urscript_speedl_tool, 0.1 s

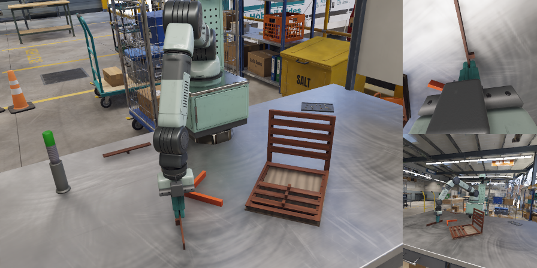R -98 623 771, 1 100 -7, -99 0 -15, 4. Camera 656, -3 44 90, 100 6 0

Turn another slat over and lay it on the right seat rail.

speedl(in_tool([0.000, 0.000, 0.000, 0.00, 0.00, 0.00]), a=5)
rq_move(243)
